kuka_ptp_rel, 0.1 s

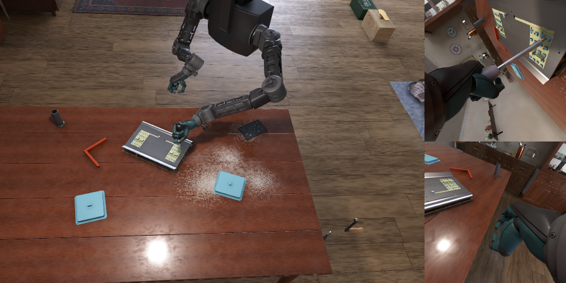R joints 13 15 -51 125 -21 -111 93, 417 -61 95, 20 19 -96, 70 -72 0, 3, tips 17 34 106, 18 61 108, 6 44 74, -10 40 66. L joints 86 45 -118 95 -28 -44 37, 712 229 174, 89 43 -12, -43 90 8, 0, tips 36 -62 103, 19 -34 73, 5 -34 71, -9 -30 65. Torso joints 402. Base. Camera 1347 882 1419, -49 -34 -80, -65 75 8

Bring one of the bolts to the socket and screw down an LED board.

R: GRIP(3.2)
L: PTP_REL {A1 -0.12, A2 -0.11, A3 0.04, A4 -0.15, A5 -0.07, A6 0.00, A7 0.06}
